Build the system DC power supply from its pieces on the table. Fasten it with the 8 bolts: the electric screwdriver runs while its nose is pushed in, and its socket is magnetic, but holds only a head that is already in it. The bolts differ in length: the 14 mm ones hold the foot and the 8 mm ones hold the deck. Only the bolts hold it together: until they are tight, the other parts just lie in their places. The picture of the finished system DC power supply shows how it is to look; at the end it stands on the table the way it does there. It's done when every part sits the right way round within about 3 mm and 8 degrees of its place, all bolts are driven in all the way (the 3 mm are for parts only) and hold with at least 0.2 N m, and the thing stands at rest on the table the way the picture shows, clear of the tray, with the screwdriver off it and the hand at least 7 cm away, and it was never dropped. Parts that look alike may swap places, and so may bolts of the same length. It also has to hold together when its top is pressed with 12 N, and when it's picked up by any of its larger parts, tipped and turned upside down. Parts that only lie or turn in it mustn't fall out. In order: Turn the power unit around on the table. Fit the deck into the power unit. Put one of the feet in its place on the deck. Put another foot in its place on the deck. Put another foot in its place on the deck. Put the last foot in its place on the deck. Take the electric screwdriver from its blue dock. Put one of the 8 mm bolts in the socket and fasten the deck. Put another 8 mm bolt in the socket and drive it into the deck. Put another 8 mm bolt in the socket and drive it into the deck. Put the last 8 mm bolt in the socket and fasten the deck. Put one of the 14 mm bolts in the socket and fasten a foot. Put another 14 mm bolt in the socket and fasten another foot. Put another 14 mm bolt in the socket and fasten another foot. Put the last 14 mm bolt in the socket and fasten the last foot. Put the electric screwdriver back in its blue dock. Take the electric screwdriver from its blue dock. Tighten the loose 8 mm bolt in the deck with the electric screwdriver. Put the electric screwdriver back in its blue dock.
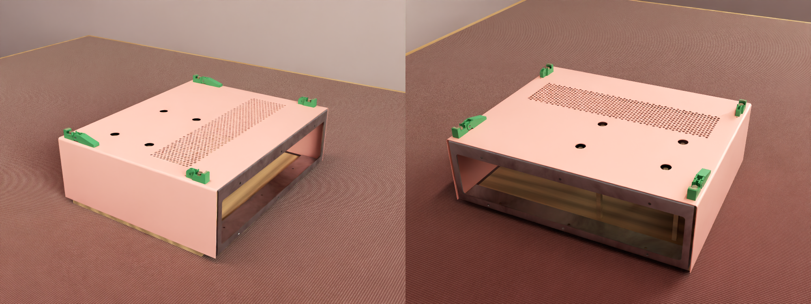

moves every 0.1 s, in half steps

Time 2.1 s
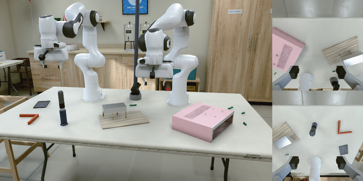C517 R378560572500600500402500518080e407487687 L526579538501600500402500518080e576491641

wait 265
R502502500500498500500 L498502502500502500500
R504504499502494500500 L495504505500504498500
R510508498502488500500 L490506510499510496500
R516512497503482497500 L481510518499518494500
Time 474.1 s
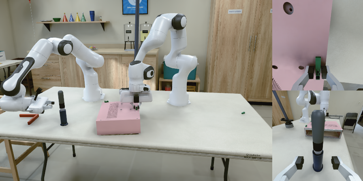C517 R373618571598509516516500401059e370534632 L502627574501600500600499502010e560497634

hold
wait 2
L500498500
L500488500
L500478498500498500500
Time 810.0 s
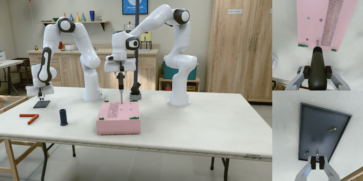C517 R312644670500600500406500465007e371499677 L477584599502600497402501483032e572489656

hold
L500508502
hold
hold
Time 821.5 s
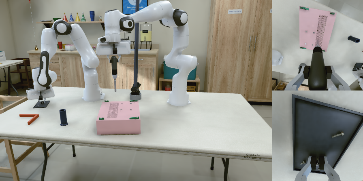C517 R312651670500600500406500465007e364503675 L469554578501600498402501483032e567491648

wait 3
R502500500500500500493
hold
R500500500
hold
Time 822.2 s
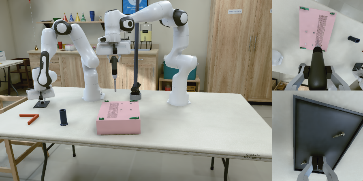C517 R312651670500600500406500465002e364503675 L469554578501600498402501483032e567491648

hold
hold
hold
hold
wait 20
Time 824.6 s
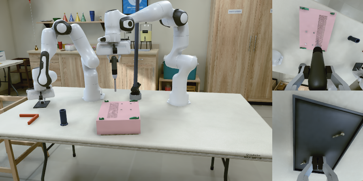C517 R312651670500600500406500465002e364503675 L469554578501600498402501483032e567491648

R500492500
R502480498
R508470488501506496500
R515466476502512491500
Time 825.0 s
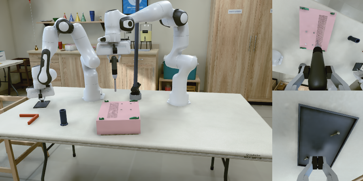C517 R313647668502600500405502468002e368501675 L469554578501600498402501483032e567491648

R528468461505518485500
R540472448506524480500
R549474440508526478500
R554474435508526478500
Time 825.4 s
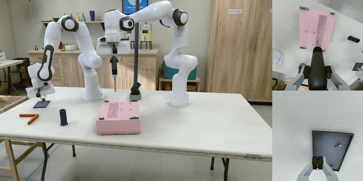C517 R322641657517599503402517486002e377497674 L469554578501600498402501483032e567491648

R559474430509526478500
R561476430509526478500
R564478427510526479500
R566478424510524479500
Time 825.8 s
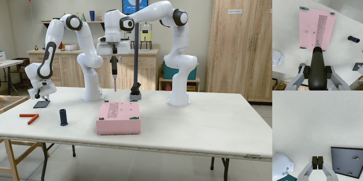C517 R336636641532594506406532508002e383495673 L469554578501600498402501483032e567491648

R570476426512522479500
R573478429512522481500
R577482430512520481500
R582482433512520481500
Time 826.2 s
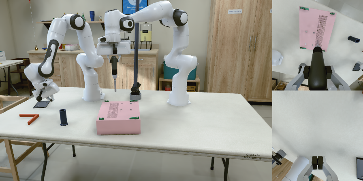C517 R352631627546588509414543526002e387494670 L469554578501600498402501483032e567491648

R582482435513520483500
R583484437513518483500
R583484441513518483500
R584482443513518483500
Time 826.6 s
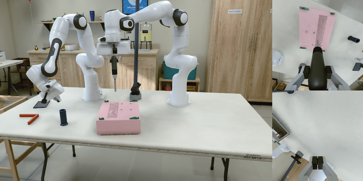C517 R368628615556582510423548541002e390494667 L469554578501600497402501483032e567491648

R587480447515516483500
R590480452517516482500
R591480456517518484500
R593480455517518484500
